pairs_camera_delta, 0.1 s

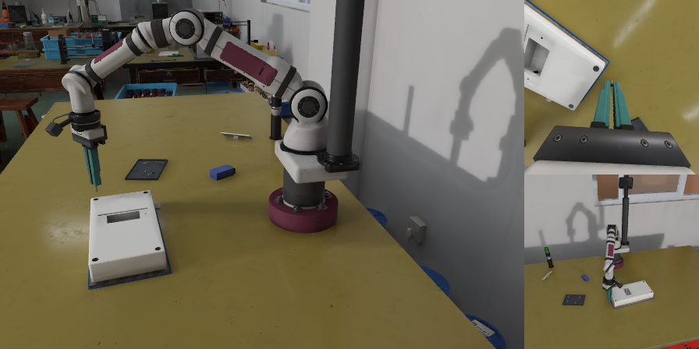R -412 13 1093, -1 91 41, -76 -27 59, 5. Camera 1303, 0 -91 -41

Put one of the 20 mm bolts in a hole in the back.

position x=+12 y=+0 z=-29 rotation rx=-0.2 ry=+0.1 rz=-0.5 grip=-5
